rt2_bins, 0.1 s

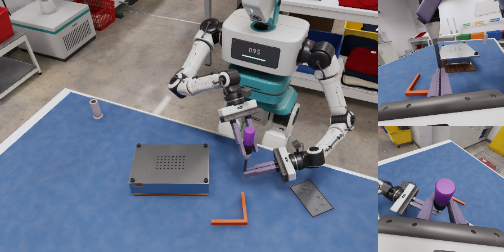R 530 141 250, 46 53 -71, 76 -65 0, 36. L 516 140 108, 56 -81 -20, -82 -57 0, 2. Base. Camera 1268 360 1111, -61 -38 -70, -49 87 -5

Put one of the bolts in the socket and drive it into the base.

0 128 128 128 128 128 128 254 128 128 127 128 128 128 215 128 128 128
